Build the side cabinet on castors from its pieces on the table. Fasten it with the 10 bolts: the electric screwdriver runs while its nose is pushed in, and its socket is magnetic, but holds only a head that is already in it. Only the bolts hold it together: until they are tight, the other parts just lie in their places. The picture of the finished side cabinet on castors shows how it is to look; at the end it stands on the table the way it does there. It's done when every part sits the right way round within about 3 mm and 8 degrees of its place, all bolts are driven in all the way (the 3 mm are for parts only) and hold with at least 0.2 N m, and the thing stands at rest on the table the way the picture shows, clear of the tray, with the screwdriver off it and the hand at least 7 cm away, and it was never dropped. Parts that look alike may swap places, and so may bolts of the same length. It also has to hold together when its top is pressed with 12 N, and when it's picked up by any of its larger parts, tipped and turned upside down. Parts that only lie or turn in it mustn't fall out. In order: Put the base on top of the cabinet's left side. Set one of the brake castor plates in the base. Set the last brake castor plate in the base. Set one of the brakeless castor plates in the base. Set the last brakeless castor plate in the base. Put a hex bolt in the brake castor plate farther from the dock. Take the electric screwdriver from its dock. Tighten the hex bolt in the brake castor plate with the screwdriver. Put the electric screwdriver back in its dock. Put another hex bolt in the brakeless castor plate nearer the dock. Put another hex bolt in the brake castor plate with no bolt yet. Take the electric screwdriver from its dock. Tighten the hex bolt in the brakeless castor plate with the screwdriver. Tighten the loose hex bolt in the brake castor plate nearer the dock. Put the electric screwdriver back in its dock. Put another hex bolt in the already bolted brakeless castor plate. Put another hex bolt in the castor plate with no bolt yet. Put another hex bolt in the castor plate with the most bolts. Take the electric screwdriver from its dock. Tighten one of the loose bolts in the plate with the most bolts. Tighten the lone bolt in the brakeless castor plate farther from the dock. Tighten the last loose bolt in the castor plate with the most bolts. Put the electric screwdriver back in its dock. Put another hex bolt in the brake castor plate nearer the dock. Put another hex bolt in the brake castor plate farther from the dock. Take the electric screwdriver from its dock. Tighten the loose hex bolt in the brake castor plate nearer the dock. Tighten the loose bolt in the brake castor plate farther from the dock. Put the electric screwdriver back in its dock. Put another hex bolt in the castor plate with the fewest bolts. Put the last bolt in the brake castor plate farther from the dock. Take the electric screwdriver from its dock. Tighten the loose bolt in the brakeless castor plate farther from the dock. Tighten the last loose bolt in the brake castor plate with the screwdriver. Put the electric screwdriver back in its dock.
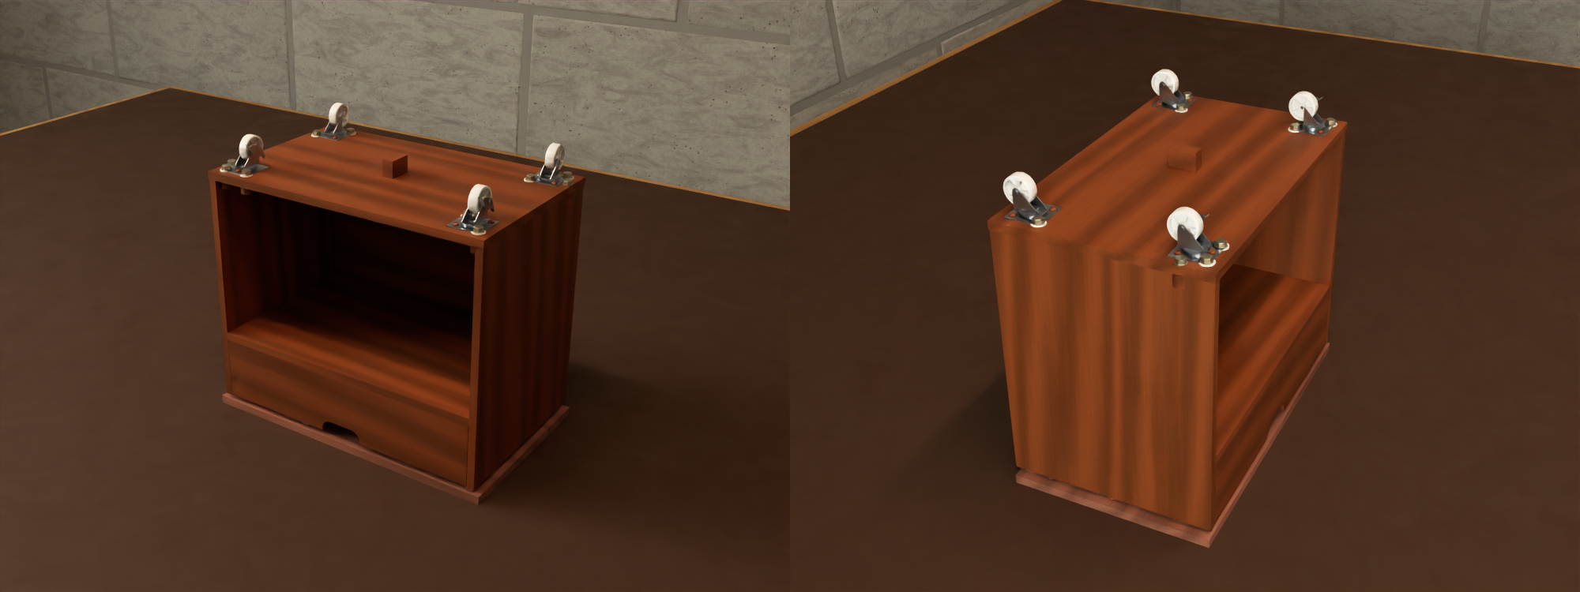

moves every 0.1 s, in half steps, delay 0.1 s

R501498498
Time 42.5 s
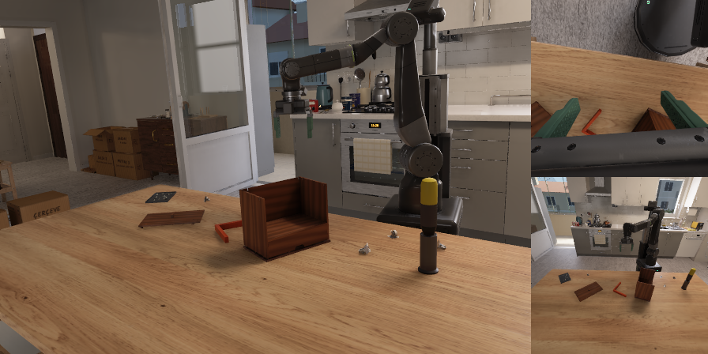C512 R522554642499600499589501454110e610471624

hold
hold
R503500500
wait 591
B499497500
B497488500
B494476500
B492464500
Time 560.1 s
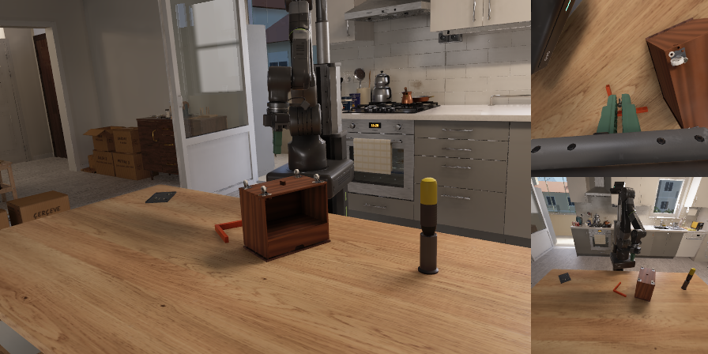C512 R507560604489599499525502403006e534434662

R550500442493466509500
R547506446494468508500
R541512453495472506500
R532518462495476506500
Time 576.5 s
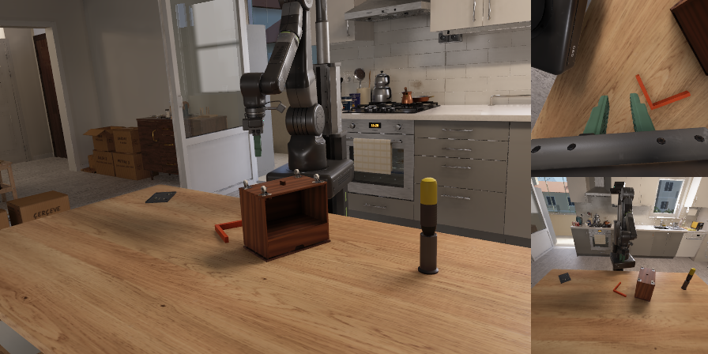C512 R489564624500600507493507401028e531435660

R447512558503534487500
R446512560501534486500
R445514558500532487500
R443516557500532487500
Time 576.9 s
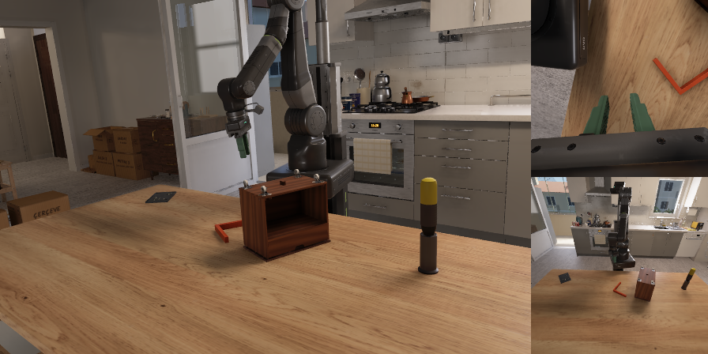C512 R477567637513599506468510406028e522436655

R445514558498534486500
R445514558497534485500
R443516557497532485500
R443516557494532485500
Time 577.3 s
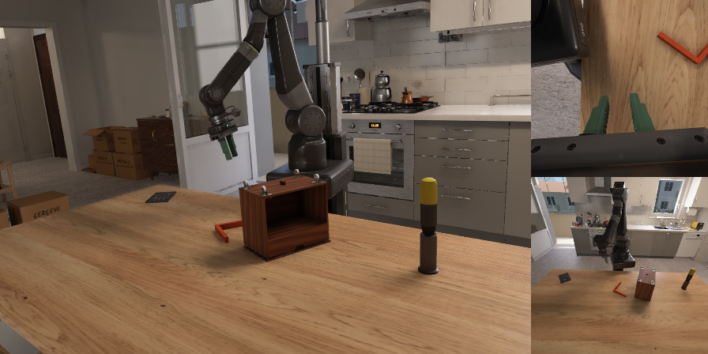C512 R465570650525597498447512416028e507439654

R445516558493532487500
R445516558491532485500
R443516554490530487500
R441518553489530489500
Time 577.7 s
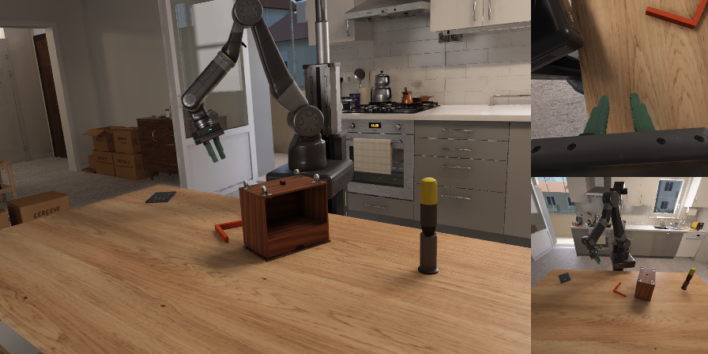C512 R452574662534593484430514430028e489445660

R441516553487532487500
R440518555486532489500
R437520555485530491500
R438520553483530492500
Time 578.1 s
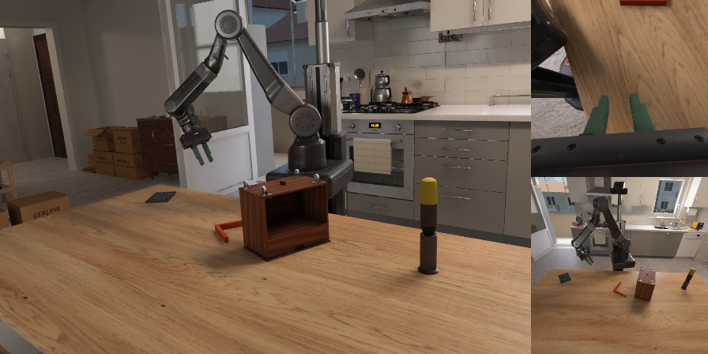C512 R438578675536587466416515447028e473454671

R438522553483530492500
R440524555482530494500
R437524555479530494500
R436524554480530497500
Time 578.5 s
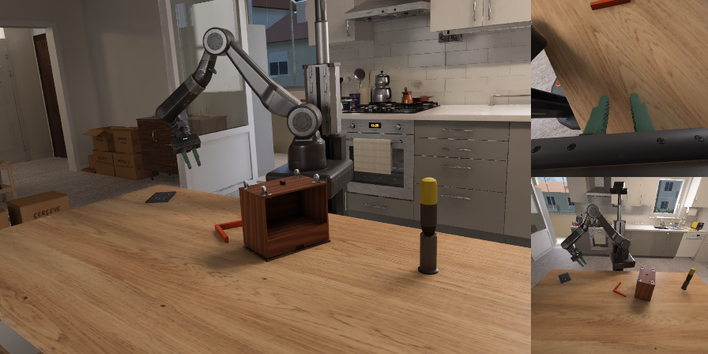C512 R424583687532579447407514466028e461466685

R433526554480530500500
R433528554479530501500
R431532553479530501500
R431534550478530503500
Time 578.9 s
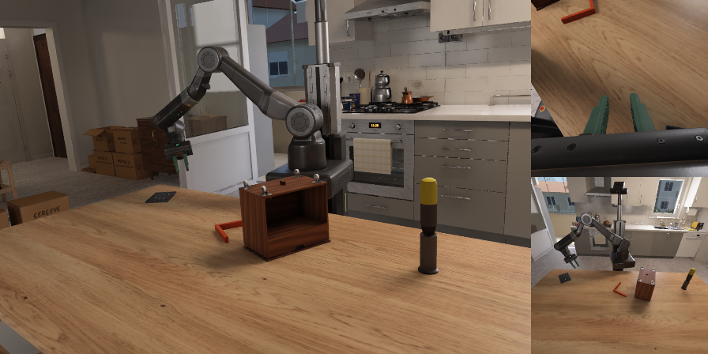C512 R408589699518568429402511485028e453481701

R432536546478528506500
R432542546478528508500
R431548543478530508500
R437554535480528510500
